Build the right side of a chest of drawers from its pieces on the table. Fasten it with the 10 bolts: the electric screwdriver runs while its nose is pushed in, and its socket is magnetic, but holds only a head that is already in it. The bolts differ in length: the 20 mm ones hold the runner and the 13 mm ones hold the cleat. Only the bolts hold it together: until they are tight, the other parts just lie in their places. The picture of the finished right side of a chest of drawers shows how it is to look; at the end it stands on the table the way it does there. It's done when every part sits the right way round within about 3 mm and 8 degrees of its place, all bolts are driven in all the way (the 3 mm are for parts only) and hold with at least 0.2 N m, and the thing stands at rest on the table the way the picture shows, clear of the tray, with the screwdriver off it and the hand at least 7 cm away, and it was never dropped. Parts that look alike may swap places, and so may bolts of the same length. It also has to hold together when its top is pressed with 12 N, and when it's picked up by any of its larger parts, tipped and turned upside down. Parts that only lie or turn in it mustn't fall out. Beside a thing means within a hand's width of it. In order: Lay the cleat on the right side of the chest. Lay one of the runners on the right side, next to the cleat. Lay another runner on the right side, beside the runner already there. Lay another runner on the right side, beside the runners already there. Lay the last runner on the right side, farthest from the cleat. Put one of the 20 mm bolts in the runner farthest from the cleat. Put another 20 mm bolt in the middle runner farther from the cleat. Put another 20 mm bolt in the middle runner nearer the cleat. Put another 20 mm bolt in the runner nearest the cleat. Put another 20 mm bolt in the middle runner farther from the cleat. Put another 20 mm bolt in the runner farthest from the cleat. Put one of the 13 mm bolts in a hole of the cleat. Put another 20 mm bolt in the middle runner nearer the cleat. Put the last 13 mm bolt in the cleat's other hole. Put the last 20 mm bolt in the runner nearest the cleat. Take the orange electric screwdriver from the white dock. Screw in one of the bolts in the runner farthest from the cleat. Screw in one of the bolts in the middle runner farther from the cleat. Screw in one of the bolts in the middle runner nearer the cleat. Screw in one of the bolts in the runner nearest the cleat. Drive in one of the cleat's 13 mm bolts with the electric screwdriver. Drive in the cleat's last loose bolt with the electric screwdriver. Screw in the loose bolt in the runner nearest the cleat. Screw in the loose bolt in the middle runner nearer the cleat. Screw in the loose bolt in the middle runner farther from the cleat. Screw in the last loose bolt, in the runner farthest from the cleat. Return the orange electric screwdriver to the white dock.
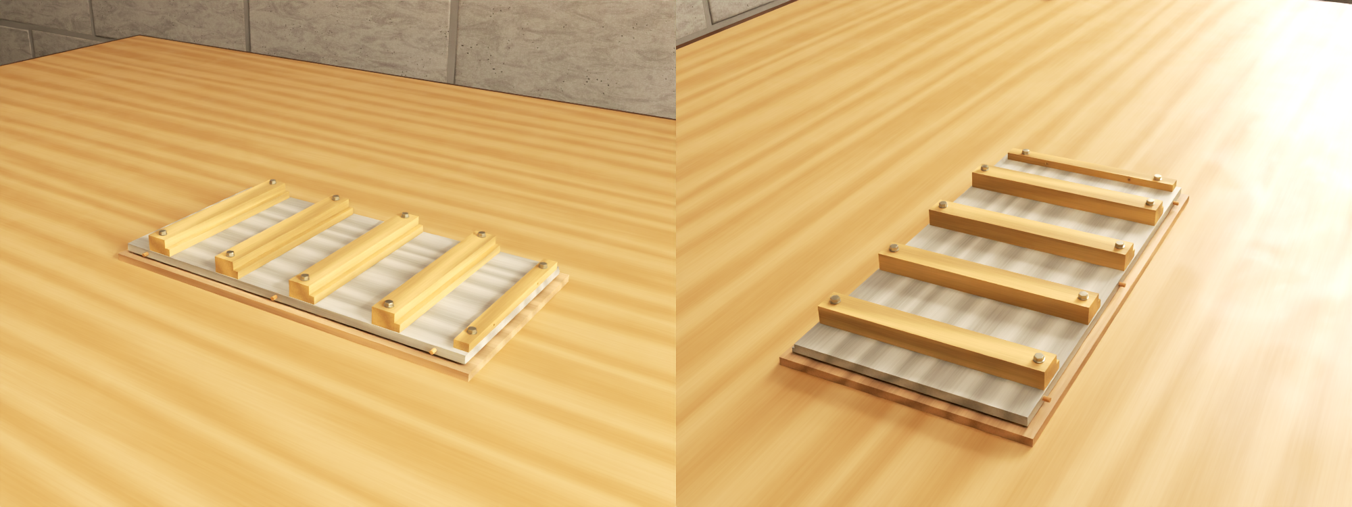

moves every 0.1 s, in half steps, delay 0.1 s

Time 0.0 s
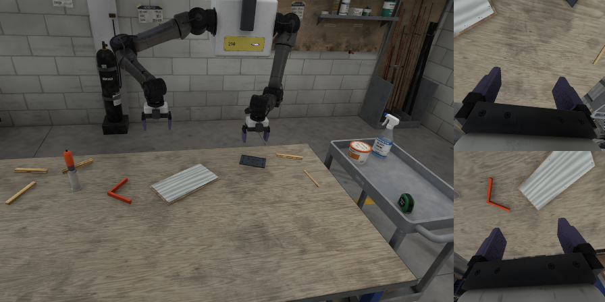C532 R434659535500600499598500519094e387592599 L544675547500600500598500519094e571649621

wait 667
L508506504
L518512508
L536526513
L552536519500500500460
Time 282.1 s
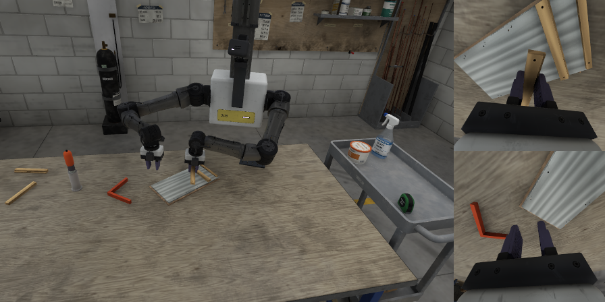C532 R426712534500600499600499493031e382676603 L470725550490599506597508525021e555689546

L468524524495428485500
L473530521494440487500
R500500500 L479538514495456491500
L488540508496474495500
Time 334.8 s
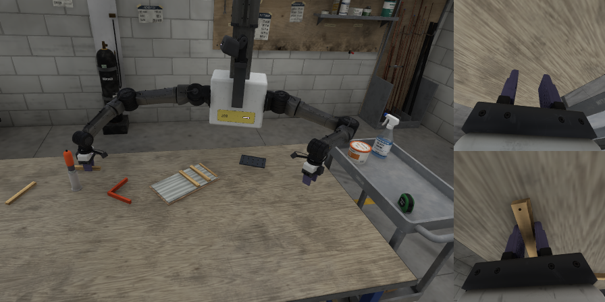C532 R333744566499600500503500400021e374669631 L611712522500600500573500568039e665670583

R506474499500496500500
R517466497500490500500
R538466491500478500500
R561472487500466500500
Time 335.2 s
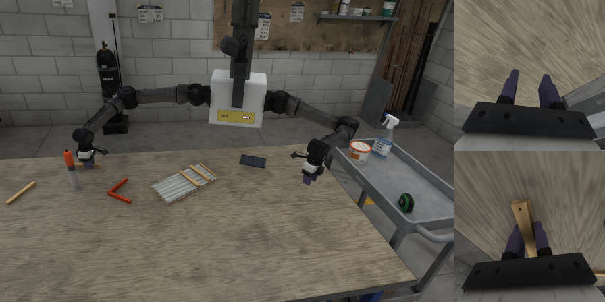C532 R336738566499600500509500400021e373666634 L611712522500600500573500568039e665670583

R583482483500454500500
R595490482500446500500
R603494481500442498500
R604492479500442498500
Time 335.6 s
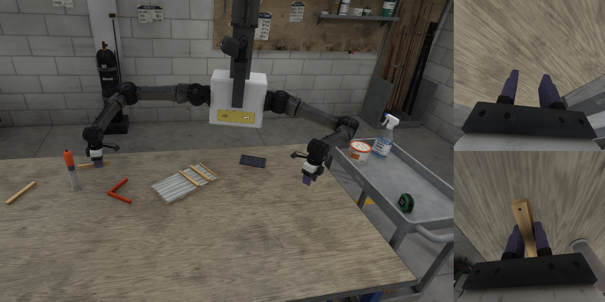C532 R354734562499600499543500410021e373662637 L611712522500600500573500568039e665670583

R604492479500442498500
R604494477500442498500
R604494477500442500500
R602494479500444500500
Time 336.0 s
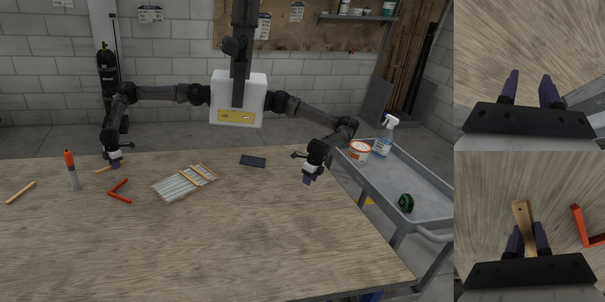C532 R376733558499600499576500436021e373664635 L611712522500600500573500568039e665670583

R602494479500444500500
R602496479500442498500
R602496479500442498500e506524460
R602496479500442500500
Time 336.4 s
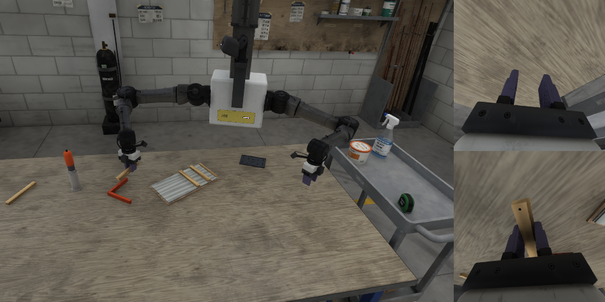C532 R397732553500600499596500473021e374669628 L611712522500600500573500568039e665670583

R602494479500444500500
R602496479500444498500
R602494479500442500500
R600494479500442500500
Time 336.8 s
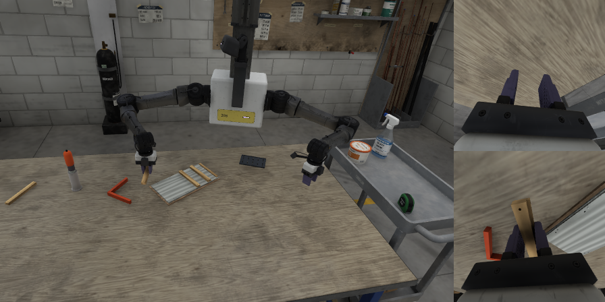C532 R419731549500600499599500515021e378677616 L611712522500600500573500568039e665670583

R600494479500444500500e528534428
R600496479500444500500
R589502483500450500500
R572514485500460498500
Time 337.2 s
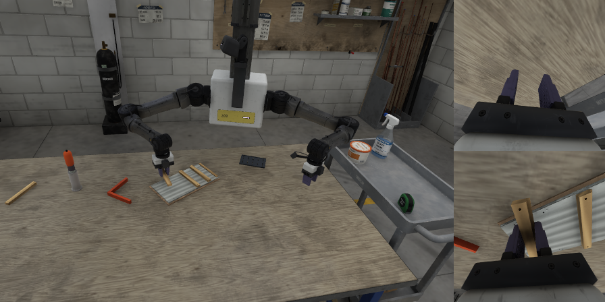C532 R440730544500600499584501554021e384685601 L611712522500600500573500568039e665670583

R549526491500474498500
R527534495500486500500
R510530500500494500500
R502522500
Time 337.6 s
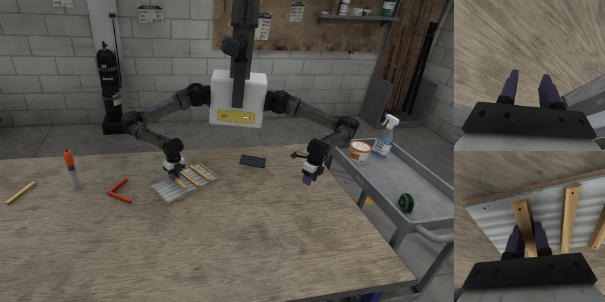C532 R450735542500600500574500568021e388689597 L611712522500600500573500568039e665670583

R498512500
hold
R500500500
hold
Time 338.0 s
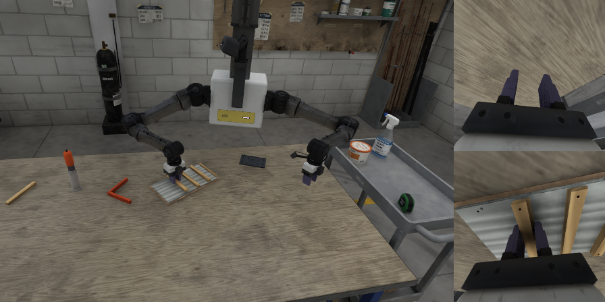C532 R450738542500600499573500568021e388690597 L611712522500600500573500568039e665670583

hold
hold
R500500500
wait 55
R500502500
R500504498
R502508498
R502512498
R502512500502500500500
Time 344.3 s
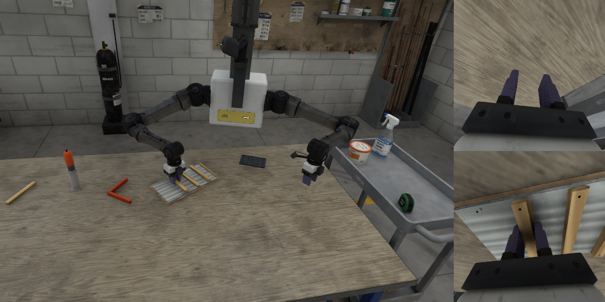C532 R450739542500600500573500568021e389691597 L611712522500600500573500568039e665670583

R500510500
hold
R500506500500500500500
hold
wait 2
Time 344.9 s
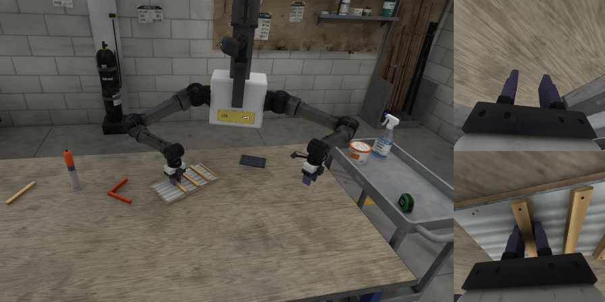C532 R450740542501600500573499568021e389691597 L611712522500600500573500568039e665670583

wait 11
R500504500500500500515
hold
R500504500500500500518
hold
R495502495
hold
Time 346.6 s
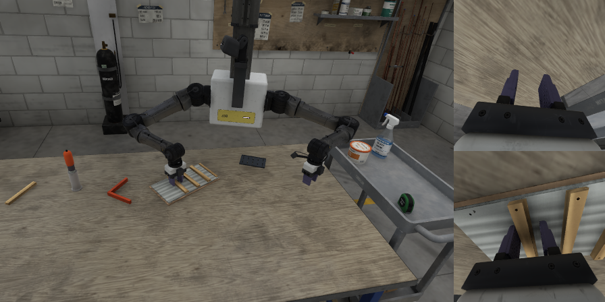C532 R450740542501600500573499568038e389691597 L611712522500600500573500568039e665670583

R498500498
R500494500
R498484502
R493470505
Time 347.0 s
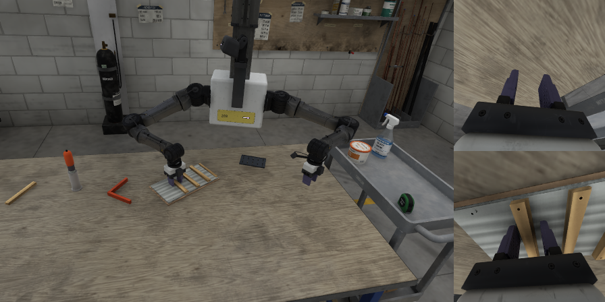C532 R450739542501600500573499568039e389690597 L611712522500600500573500568039e665670583

R490460510
R489462512
R490472510
R495484507
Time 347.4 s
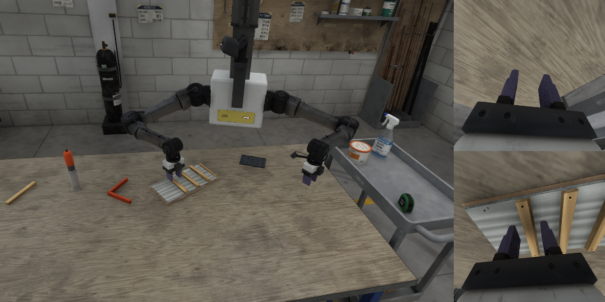C532 R448732544501600500573500568039e386687599 L611712522500600500573500568039e665670583

hold
hold
hold
hold
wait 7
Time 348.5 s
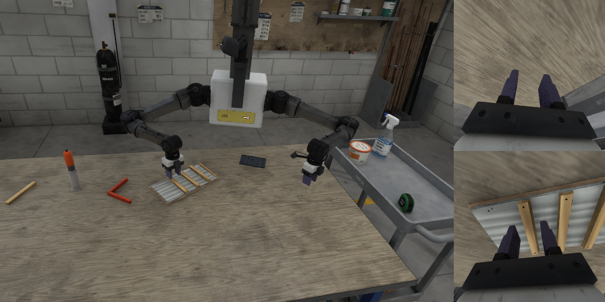C532 R447731545501600500573499568039e386686599 L611712522500600500573500568039e665670583

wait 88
R500494500
R500484500
R500468500
R502454500
R500446500
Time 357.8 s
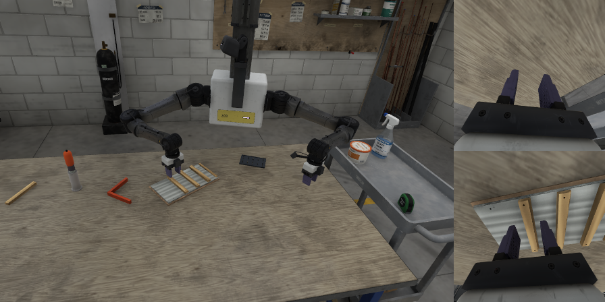C532 R447726545501600500573499568039e386684598 L611712522500600500573500568039e665670583

R500444500
R500454500
R500470498e499482494
R500486498
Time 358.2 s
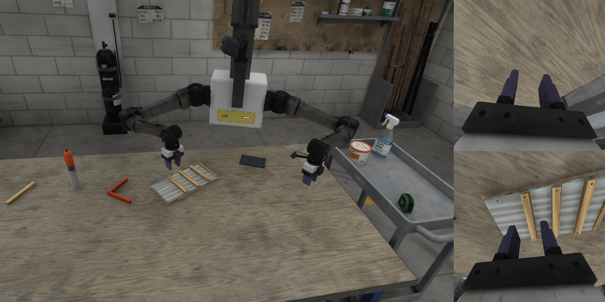C532 R447715545501600500573499568039e386680597 L611712522500600500573500568039e665670583

hold
hold
hold
hold
hold
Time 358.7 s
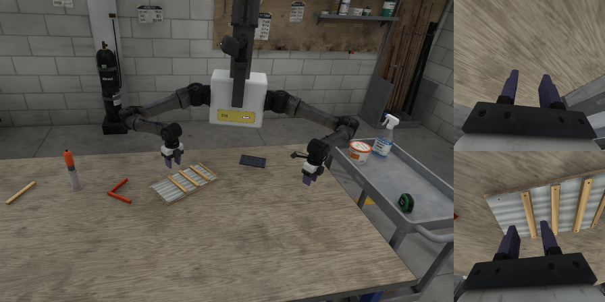C532 R447714544501600500573499568039e385680597 L611712522500600500573500568039e665670583

B502501501
B512503504
B526507508
B540511513
R505496487 B551513517
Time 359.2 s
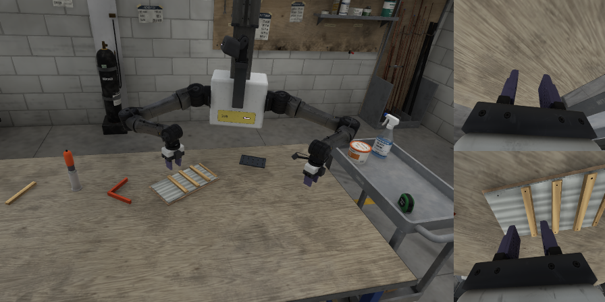C532 R450715537501600500572499569039e389680584 L614713517500600500572500569039e668670576

B556514518
B556513518
B549511516
B539508513
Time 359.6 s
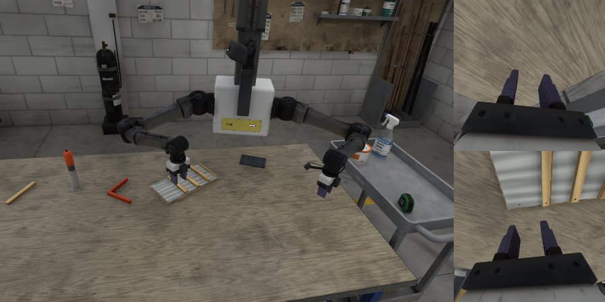C532 R461714508501600500568499573039e396680553 L625712497500600499568500573039e675670561

B525505508
hold
hold
hold
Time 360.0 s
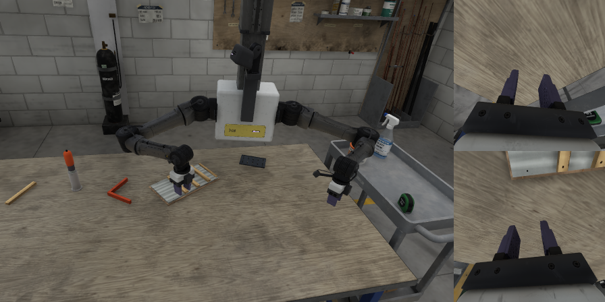C532 R465714497501600500567499574039e398680545 L629712489500600499567500574039e677670556

hold
hold
hold
hold
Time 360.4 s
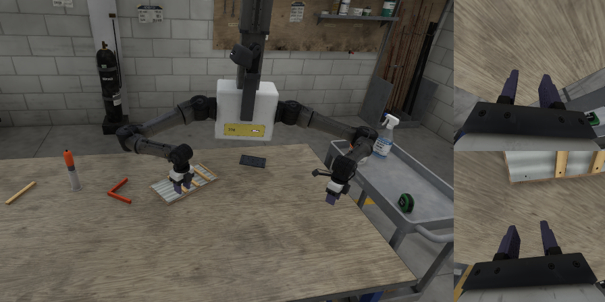C532 R465714499501600500567499574039e398680545 L629712490500600500567500574039e677670556

hold
hold
hold
hold
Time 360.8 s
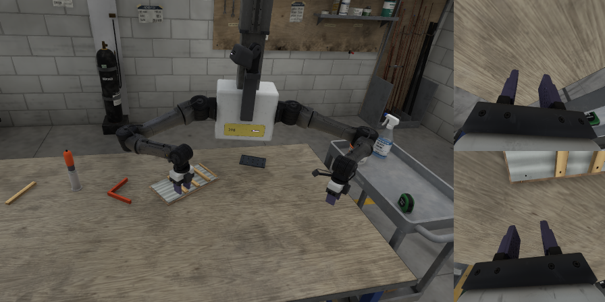C532 R465714499501600500567499574039e398680545 L629712491500600500567500574039e677670556

hold
hold
hold
hold
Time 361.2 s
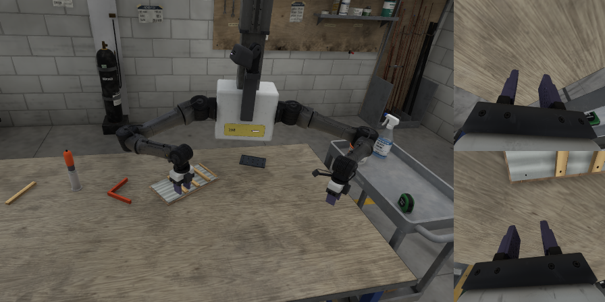C532 R465714499501600500567499574039e398680545 L629712491500600500567500574039e677670556

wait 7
R500506500 L500506500
R500520500e500520500 L500520500e500520500
R500538500e500540500 L500538500e500540500
R499550502e500554500 L499550502e500554500
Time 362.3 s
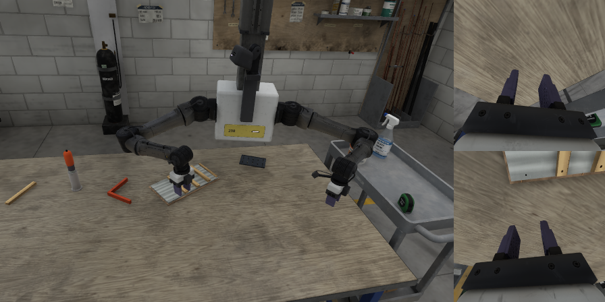C532 R465719499501600500567499574039e398684545 L629717491500600500567500574039e677674556

R500552500e500554500 L500552500e500554500
R500552500e501552498 L500550500e500552500
R500542500e499544498 L500542500e500544500
R500526500 L500526500
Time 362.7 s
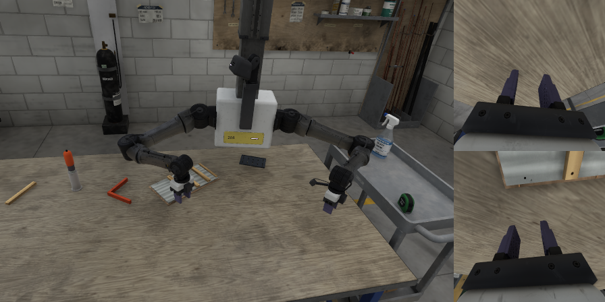C532 R465729499501600500567499574039e398695545 L629727491500600500567500574039e677685556

hold
hold
hold
R500500500
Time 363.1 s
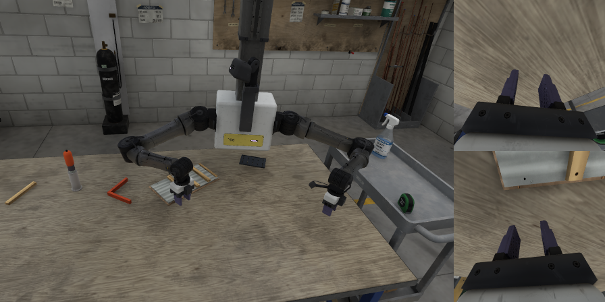C532 R465730499501600500567499574039e398696545 L629728491500600500567500574039e677685556

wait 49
R496494501500502500500
R490488505498504501500
R473480513493510502500
R456474523488516505500
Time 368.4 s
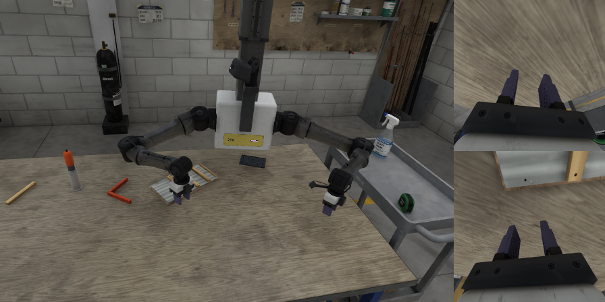C532 R463729499500600499569501573039e396694548 L629728491500600500567500574039e677685556

R434470533486524506500
R421470542483528508500
R412472546481530509500
R410476547478530510525
